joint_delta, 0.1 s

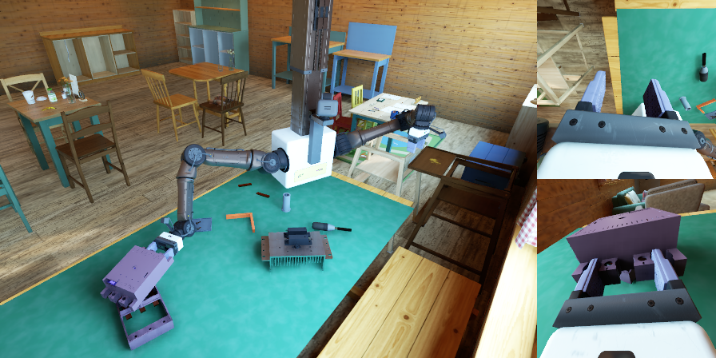R joints 33 113 -84 95 -34 -53 -21, 279 -855 109, 61 -79 1, -79 -61 -1, 71. L joints 135 64 -100 105 119 -115 56, 402 369 351, 0 0 -100, 17 -98 0, 60. Torso joints 143. Base. Camera 1286 -904 1024, -75 40 -53, 47 88 0

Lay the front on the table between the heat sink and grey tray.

R500538457559487453523490 L500501500502501500501500 B500500500
